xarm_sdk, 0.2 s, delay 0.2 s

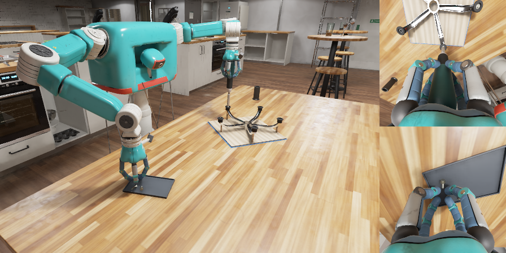R 409 -439 30, 0 0 -100, 75 -66 0, 16, tips 0 -15 123, 14 0 123, 0 15 123, -15 0 123. L 422 235 248, 3 -1 -100, 15 -99 1, 25, tips 0 16 123, 16 0 122, 0 -22 122, -23 0 122. Base. Camera 930 -890 512, -51 76 -41, 83 56 0
right.set_servo_cartesian([409.3, -438.9, 30.2, 180.0, 0.1, 48.5])
right.set_gripper_position(108)
right.move_thumb(0.0, -14.7, 123.2)
right.move_index(14.2, 0.0, 123.3)
right.move_middle(0.0, 14.7, 123.2)
right.move_ring(-14.8, 0.0, 122.9)
left.set_servo_cartesian([422.0, 234.5, 247.6, 179.4, -1.4, 8.9])
left.set_gripper_position(166)
left.move_thumb(0.0, 15.9, 122.7)
left.move_index(15.6, 0.0, 121.8)
left.move_middle(0.0, -22.1, 122.3)
left.move_ring(-22.5, 0.0, 122.2)
base.move(0.0, 0.0, 0.0)

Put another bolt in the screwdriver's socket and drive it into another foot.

right.set_servo_cartesian([409.5, -438.5, 30.6, 180.0, 0.1, 48.5])
right.set_gripper_position(110)
right.move_thumb(0.0, -14.9, 123.2)
right.move_index(14.5, 0.0, 123.4)
right.move_middle(0.0, 15.0, 123.3)
right.move_ring(-15.0, 0.0, 123.7)
left.set_servo_cartesian([422.4, 236.4, 238.8, 179.3, -1.5, 9.1])
left.set_gripper_position(68)
left.move_thumb(-2.0, -1.0, 112.7)
left.move_index(-6.4, -5.0, 107.8)
left.move_middle(-8.0, 10.0, 101.3)
left.move_ring(9.5, -4.0, 102.2)
